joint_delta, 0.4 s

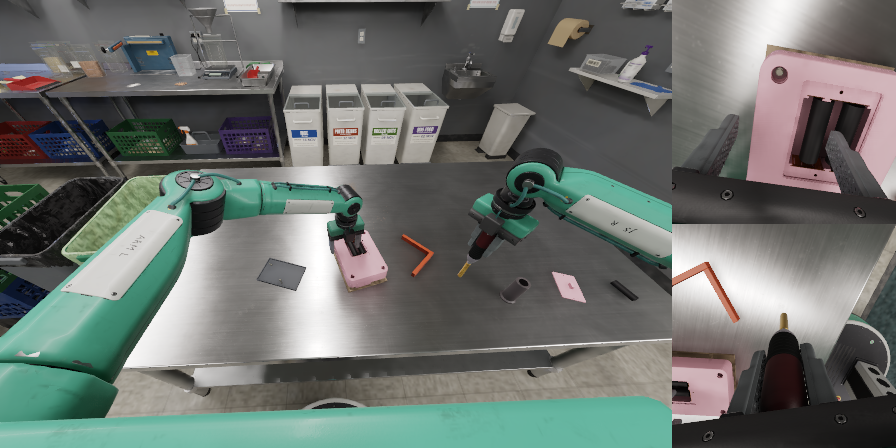R joints 67 71 -62 120 -93 98 107, 477 -369 268, -1 1 -100, -87 -50 0, 30. L joints 85 3 -112 67 94 -67 -100, 638 -51 79, 0 0 -100, 27 -96 0, 80. Torso joints 674. Base. Camera 137 -5 707, 70 -2 -72, -3 -100 0

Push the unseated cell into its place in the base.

R501500500500500501500480 L491497498494495505499500 B500500500
